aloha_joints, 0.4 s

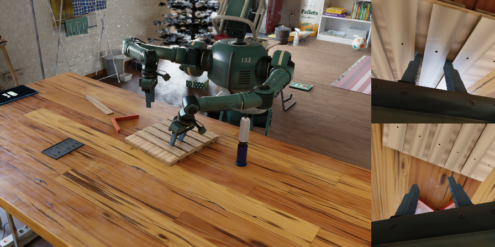R joints 113 68 -101 117 -77 96 126, 386 -299 893, 0 1 -100, 98 21 0, 54. L joints 86 -3 -89 55 -76 76 -56, 505 -120 793, -14 -34 -93, 93 -37 0, 42. Torso joints 241. Base. Camera 1795 421 1592, -83 -32 -45, -37 93 2
[1.498, -0.048, -1.550, 0.966, -1.334, 1.330, -0.978, 0.38, 1.977, 1.195, -1.756, 2.036, -1.345, 1.674, 2.201, 0.49, 0.241, 0.000, 0.000, 0.000]

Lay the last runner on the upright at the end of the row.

[1.507, -0.047, -1.546, 0.969, -1.331, 1.337, -0.974, 0.46, 1.978, 1.195, -1.756, 2.037, -1.344, 1.674, 2.201, 0.49, 0.241, 0.000, 0.000, 0.001]
